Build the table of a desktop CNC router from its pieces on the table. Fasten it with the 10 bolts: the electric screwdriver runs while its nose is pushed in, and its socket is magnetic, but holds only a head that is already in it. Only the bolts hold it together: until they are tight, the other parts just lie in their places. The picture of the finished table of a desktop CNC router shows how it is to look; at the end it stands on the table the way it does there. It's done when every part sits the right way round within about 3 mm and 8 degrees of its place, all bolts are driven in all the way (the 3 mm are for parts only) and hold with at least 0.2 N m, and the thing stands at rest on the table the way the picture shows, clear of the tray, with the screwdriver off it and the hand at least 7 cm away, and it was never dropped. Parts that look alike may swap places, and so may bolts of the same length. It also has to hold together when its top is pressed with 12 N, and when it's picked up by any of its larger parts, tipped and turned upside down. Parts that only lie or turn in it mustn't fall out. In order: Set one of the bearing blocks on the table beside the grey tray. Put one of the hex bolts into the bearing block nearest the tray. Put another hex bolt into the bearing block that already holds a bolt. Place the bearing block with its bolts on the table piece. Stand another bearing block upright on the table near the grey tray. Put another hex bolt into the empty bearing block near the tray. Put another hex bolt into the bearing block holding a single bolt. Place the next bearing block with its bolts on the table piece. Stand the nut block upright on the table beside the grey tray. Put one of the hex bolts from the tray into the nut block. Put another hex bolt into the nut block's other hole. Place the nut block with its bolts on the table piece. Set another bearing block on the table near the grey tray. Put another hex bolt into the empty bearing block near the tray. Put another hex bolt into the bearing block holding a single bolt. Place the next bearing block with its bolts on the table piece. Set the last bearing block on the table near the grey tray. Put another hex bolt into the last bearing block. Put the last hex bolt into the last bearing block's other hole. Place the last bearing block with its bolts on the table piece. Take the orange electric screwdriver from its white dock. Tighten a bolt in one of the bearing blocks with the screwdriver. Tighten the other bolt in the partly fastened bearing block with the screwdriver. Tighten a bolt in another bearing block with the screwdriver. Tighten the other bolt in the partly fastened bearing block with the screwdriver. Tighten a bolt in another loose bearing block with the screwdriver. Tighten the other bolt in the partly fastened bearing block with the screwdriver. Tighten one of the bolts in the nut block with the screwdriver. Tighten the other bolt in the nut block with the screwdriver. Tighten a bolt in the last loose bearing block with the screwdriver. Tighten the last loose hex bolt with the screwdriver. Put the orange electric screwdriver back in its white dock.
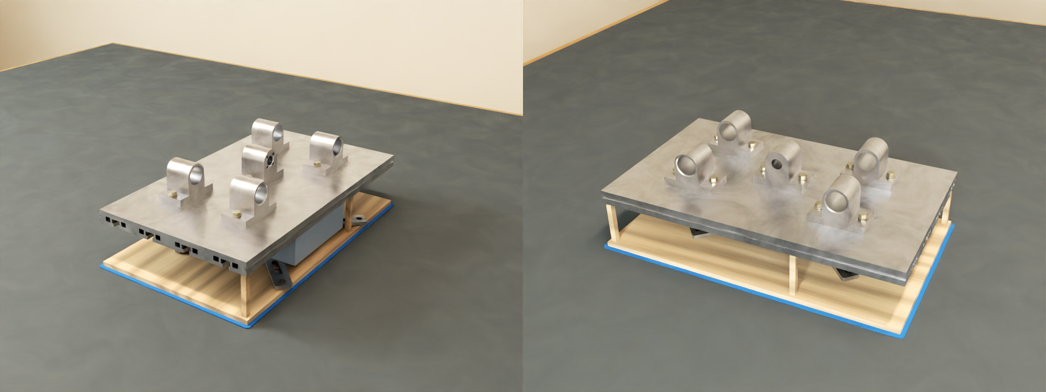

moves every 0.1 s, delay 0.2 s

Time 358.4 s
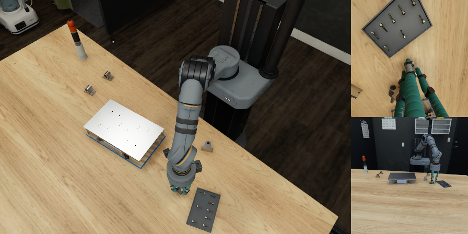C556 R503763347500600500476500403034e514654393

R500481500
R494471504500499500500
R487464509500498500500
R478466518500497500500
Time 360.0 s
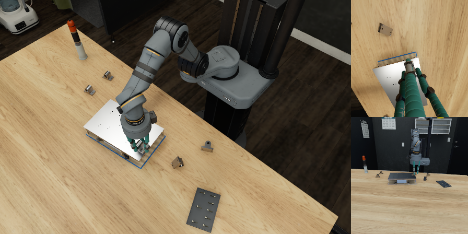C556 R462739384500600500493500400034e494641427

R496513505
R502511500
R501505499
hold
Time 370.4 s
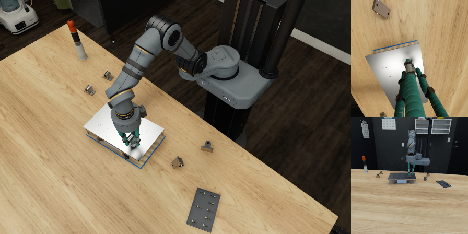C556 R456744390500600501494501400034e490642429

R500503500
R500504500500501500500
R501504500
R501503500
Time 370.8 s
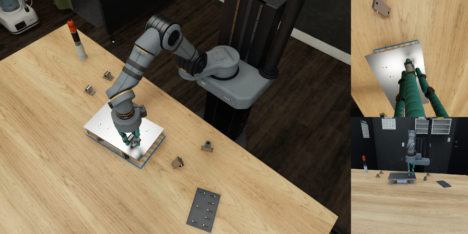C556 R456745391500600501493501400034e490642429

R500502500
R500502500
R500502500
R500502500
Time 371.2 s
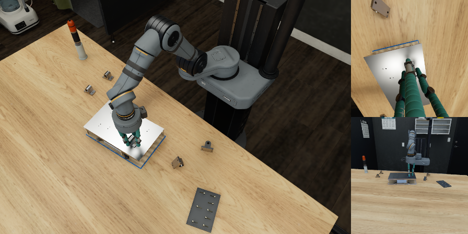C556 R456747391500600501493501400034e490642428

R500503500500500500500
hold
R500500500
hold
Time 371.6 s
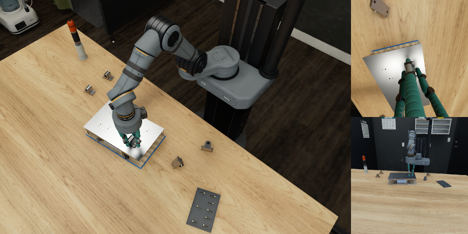C556 R456747391500600500493500400034e490642428

hold
hold
hold
hold
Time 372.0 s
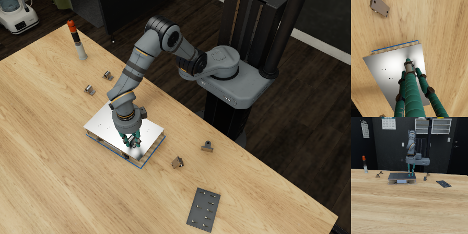C556 R456747391500600500493500400034e490642428

hold
hold
hold
hold
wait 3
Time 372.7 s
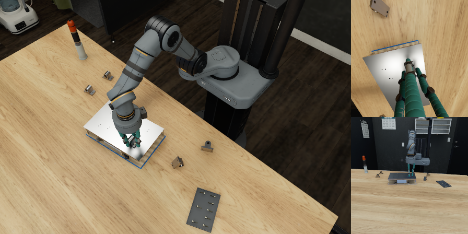C556 R456747391500600500493500400034e490642428

hold
hold
hold
hold
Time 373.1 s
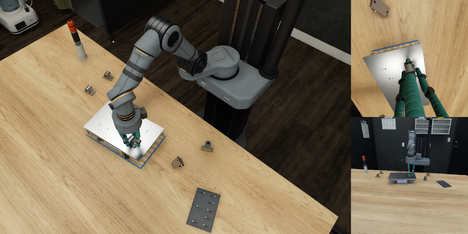C556 R456747391500600500493500400034e490642428

hold
hold
hold
hold
hold
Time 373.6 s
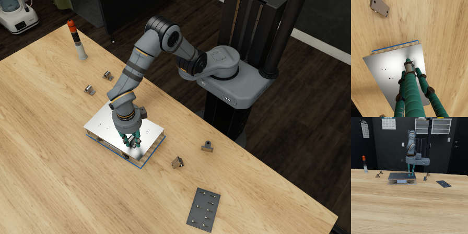C556 R456747391500600500493500400034e490642428

hold
hold
hold
hold
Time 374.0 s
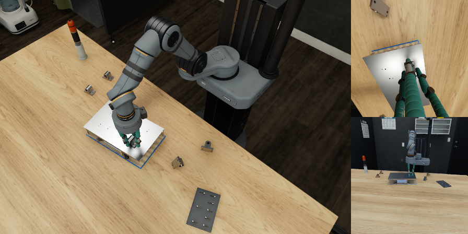C556 R456747391500600500493500400034e490642428

hold
hold
hold
hold
hold
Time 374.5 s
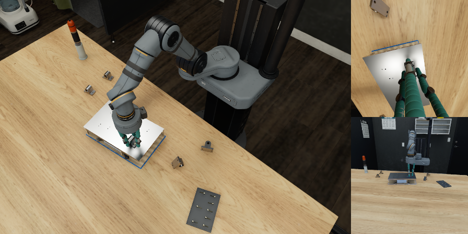C556 R456747391500600500493500400034e490642428

hold
hold
hold
hold
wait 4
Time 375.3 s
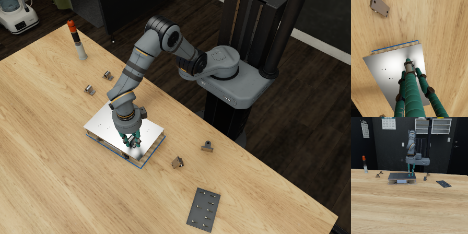C556 R456747391500600500493500400034e490642428

hold
hold
hold
hold
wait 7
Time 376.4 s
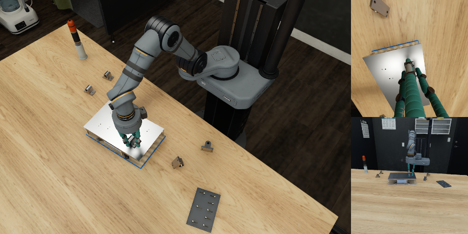C556 R456747391500600500493500400034e490642428

hold
hold
hold
hold
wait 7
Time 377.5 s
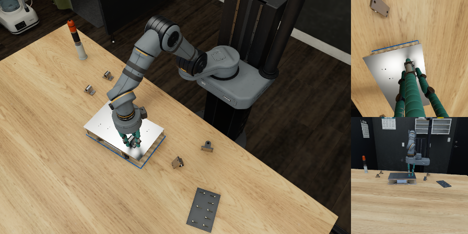C556 R456747391500600500493500400034e490642428

hold
hold
hold
hold
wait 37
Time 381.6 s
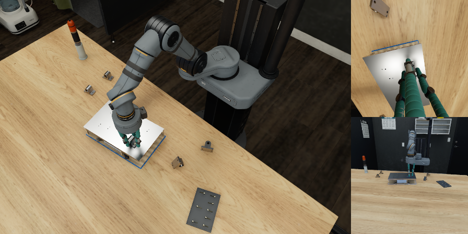C556 R456747391500600500493500400034e490642428

hold
hold
hold
hold
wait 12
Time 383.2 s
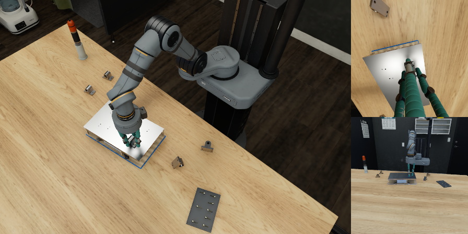C556 R456747391500600500493500400034e490642428

hold
hold
hold
hold
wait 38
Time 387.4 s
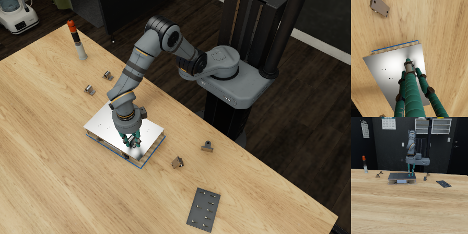C556 R456747391500600500493500400034e490642428

hold
hold
hold
hold
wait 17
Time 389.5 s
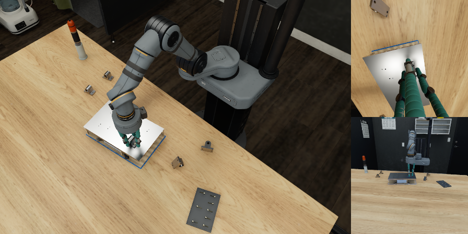C556 R456747391500600500493500400034e490642428

hold
hold
hold
hold
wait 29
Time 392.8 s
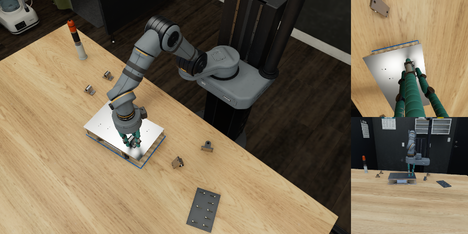C556 R456747391500600500493500400034e490642428

hold
hold
hold
hold
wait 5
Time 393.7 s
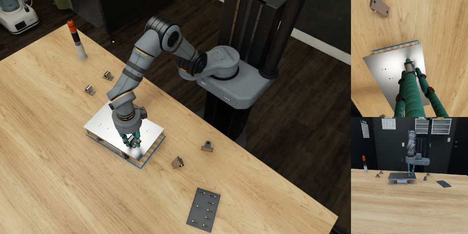C556 R456747391500600500493500400034e490642428

hold
hold
hold
hold
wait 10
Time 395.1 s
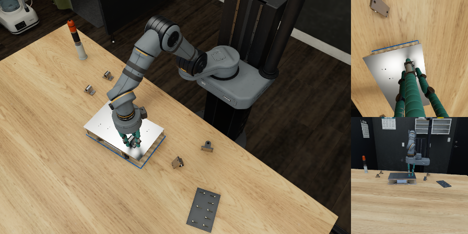C556 R456747391500600500493500400034e490642428

hold
hold
hold
hold
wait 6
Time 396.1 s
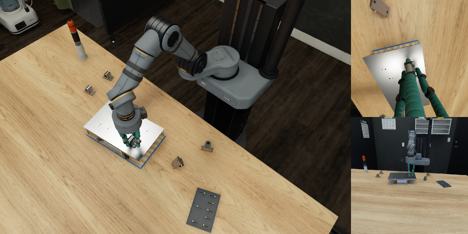C556 R456747391500600500493500400034e490642428

hold
hold
hold
hold
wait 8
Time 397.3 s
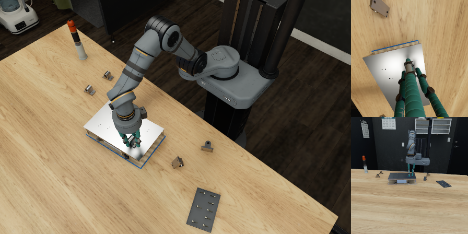C556 R456747391500600500493500400034e490642428

hold
hold
hold
hold
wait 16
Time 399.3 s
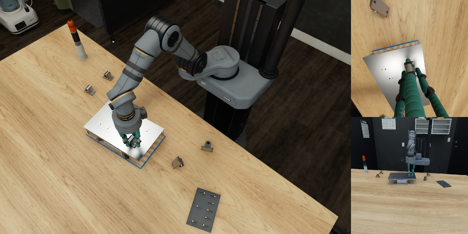C556 R456747391500600500493500400034e490642428

hold
hold
hold
hold
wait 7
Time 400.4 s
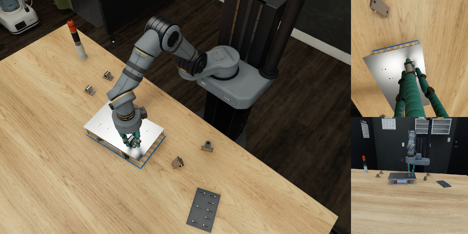C556 R456747391500600500493500400034e490642428

hold
hold
hold
hold
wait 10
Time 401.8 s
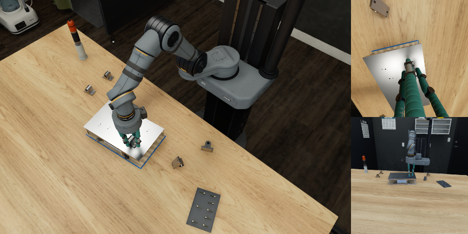C556 R456747391500600500493500400034e490642428

hold
hold
hold
hold
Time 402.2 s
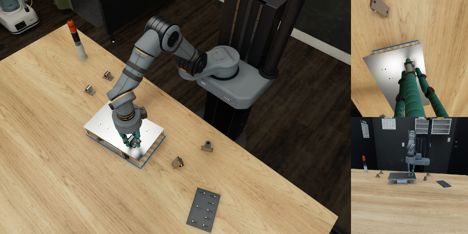C556 R456747391500600500493500400034e490642428

hold
hold
hold
hold
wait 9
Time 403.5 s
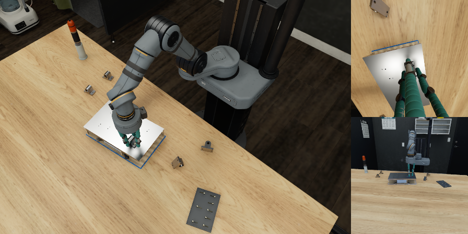C556 R456747391500600500493500400034e490642428

hold
hold
hold
hold
hold
